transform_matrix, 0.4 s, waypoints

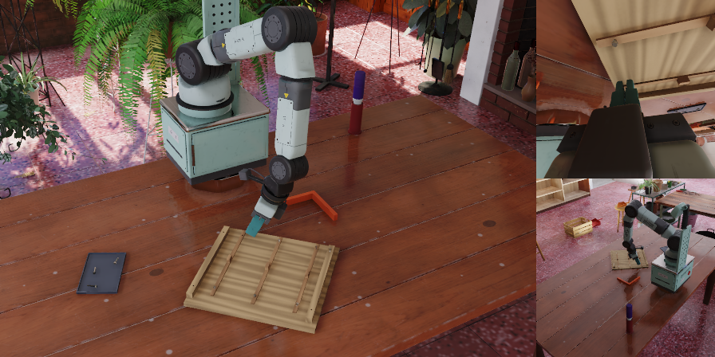R 342 -56 40, -28 -29 -92, 71 -70 0, 6. Camera 1553 -698 1068, -73 42 -54, 48 88 2
matrix: 0.641 0.715 -0.279 0.342 0.655 -0.699 -0.287 -0.056 -0.401 0.001 -0.916 0.040; gripper: 0.006

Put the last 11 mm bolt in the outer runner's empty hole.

matrix: 0.636 0.720 -0.276 0.333 0.662 -0.694 -0.284 -0.067 -0.396 -0.002 -0.918 0.034; gripper: 0.000
